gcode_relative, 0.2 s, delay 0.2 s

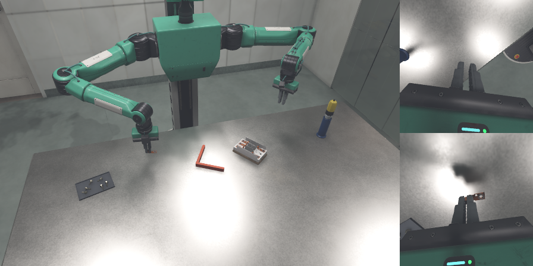R 516 -294 62, 0 -1 -100, 13 99 -1, 4. L 435 400 154, 0 0 -100, -81 -58 0, 11. Base. Camera 1457 -287 943, -74 19 -65, 25 97 -1

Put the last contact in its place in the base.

T1 G91 G1 X9.3 Y45.9 Z2.8 A0.0 B-0.4 C-4.7 S4.3
T2 G91 G1 X0.2 Y0.4 Z-0.3
